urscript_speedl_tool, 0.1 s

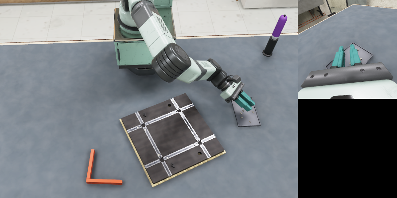R 421 1015 695, 74 40 -54, -59 0 -81, 20. Camera 1071, 0 81 58, 100 0 0

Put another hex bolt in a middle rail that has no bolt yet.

speedl(in_tool([-0.030, -0.053, 0.057, -0.13, -0.09, 0.04]), a=5)
rq_move(202)
